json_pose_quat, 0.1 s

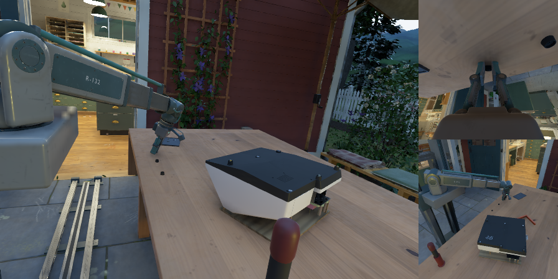R 424 540 780, -30 18 -94, -49 -87 0, 14. Base. Camera 261 -583 1163, 35 90 -26, 94 -33 10
{"arm": {"position": [0.424, 0.540, 0.780], "rotation": [0.048, -0.952, 0.251, 0.172], "gripper": 0.014}, "base": [0.000, 0.000, 0.000]}

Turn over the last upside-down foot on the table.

{"arm": {"position": [0.425, 0.541, 0.779], "rotation": [0.050, -0.949, 0.250, 0.187], "gripper": 0.024}}
